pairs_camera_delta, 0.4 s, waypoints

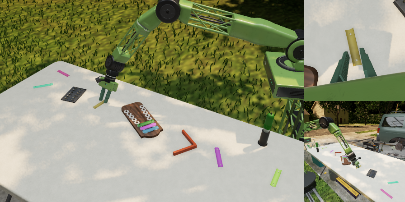R -294 6 1879, -32 93 19, -78 -38 50, 30. Base. Camera 1123, 1 -81 -59

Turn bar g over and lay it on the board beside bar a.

position x=-1 y=+0 z=+1
